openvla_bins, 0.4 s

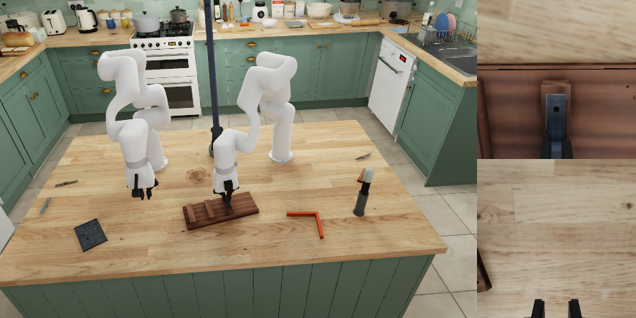R -369 134 1283, 4 80 60, -100 7 -3, 18. L -50 161 1384, 3 80 60, 96 -20 22, 7. Camera 1028, -3 -80 -60

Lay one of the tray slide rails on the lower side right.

128 128 128 128 128 128 52 128 129 129 128 128 128 1
